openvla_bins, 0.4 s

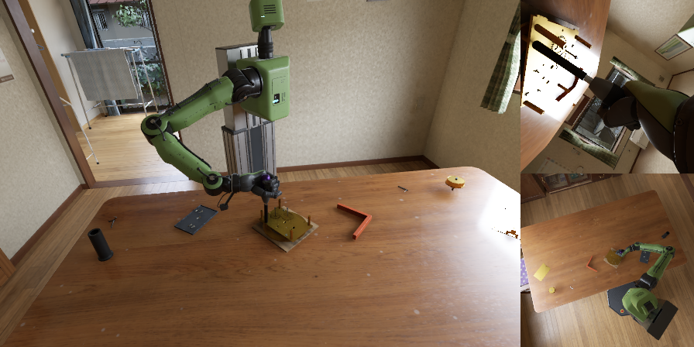R 68 60 877, 84 30 -46, 55 -42 73, 0, tips 35 65 102, 20 37 68, 6 36 68, -9 33 62. Base. Camera 1440, -6 -86 -51

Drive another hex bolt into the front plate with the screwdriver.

128 129 129 127 130 129 0 128 128 128 128 128 128 128 128 128 128 128 128 128 128 128
